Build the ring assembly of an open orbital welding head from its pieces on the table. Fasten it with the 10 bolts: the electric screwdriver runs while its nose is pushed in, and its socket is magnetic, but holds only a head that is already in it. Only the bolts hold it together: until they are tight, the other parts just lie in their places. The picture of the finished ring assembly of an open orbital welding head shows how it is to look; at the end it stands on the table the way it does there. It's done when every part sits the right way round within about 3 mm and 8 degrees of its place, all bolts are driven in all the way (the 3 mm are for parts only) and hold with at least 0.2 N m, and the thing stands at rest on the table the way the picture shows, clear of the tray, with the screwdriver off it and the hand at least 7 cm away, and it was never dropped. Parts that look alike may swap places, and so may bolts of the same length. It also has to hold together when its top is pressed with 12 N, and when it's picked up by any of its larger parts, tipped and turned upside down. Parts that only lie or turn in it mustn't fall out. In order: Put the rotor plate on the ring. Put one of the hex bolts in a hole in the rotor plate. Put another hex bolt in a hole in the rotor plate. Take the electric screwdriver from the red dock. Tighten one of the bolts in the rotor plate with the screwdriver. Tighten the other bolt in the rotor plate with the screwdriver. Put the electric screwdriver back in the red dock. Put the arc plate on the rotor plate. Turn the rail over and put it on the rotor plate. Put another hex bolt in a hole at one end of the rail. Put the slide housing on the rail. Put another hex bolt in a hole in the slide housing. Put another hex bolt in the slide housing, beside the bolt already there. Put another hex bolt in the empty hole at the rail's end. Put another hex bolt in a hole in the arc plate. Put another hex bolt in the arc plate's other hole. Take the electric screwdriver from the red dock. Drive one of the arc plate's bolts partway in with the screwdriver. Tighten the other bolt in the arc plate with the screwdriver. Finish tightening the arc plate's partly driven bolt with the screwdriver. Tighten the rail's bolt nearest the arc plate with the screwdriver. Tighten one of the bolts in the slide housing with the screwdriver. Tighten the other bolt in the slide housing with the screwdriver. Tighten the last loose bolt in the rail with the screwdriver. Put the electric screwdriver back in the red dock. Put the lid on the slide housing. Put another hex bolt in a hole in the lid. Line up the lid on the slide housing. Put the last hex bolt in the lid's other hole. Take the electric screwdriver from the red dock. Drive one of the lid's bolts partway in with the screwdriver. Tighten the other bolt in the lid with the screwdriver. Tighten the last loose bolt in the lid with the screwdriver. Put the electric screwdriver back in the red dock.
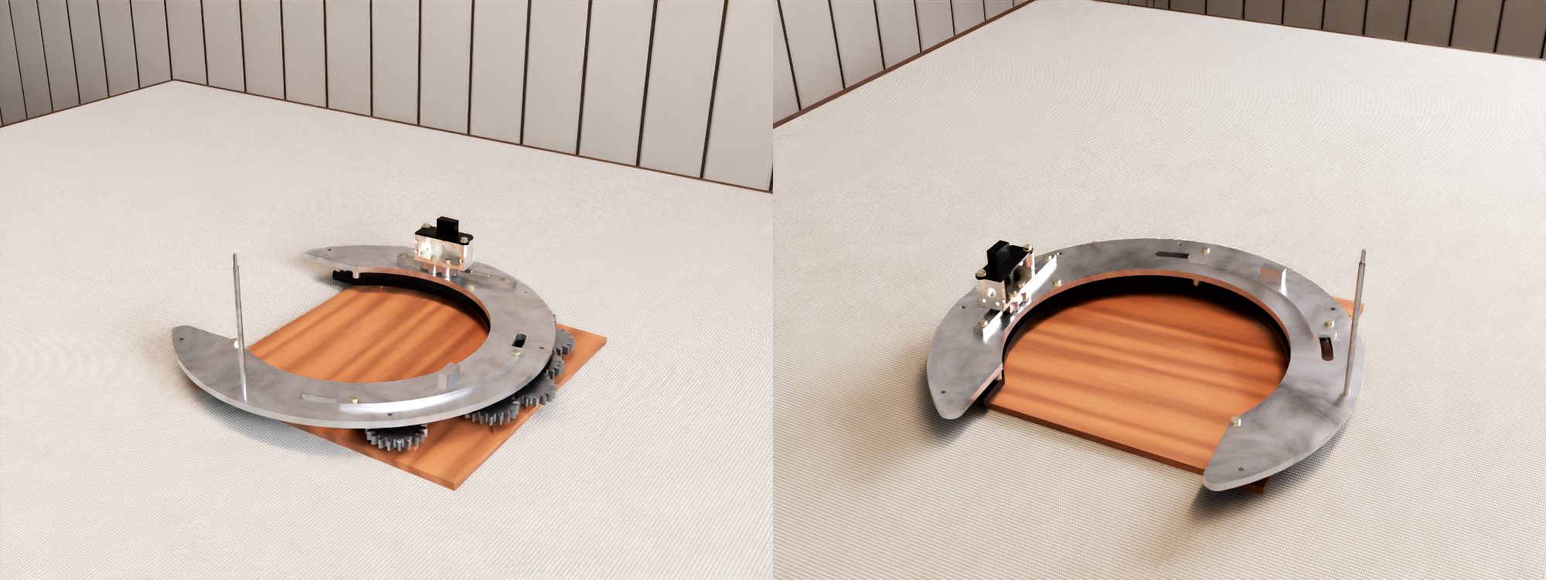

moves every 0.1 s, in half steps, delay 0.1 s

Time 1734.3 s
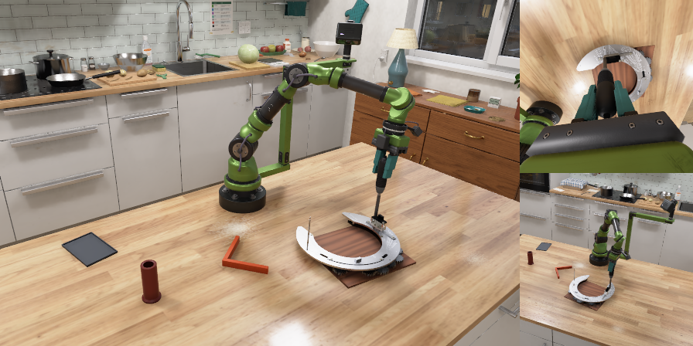C525 R594632541487599492554500416031e531566578

hold
R500512500500502500500
hold
hold
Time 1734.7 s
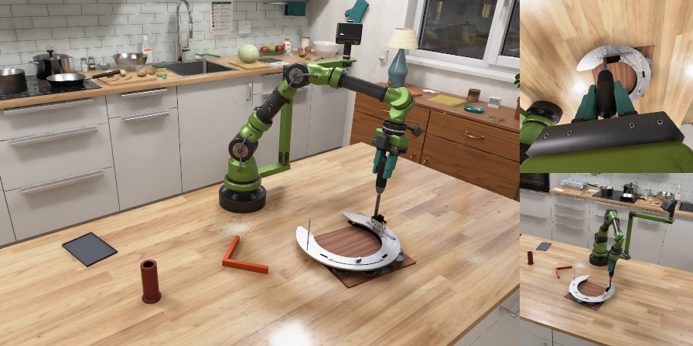C525 R594632541487599492554500416031e531566578

hold
hold
hold
hold
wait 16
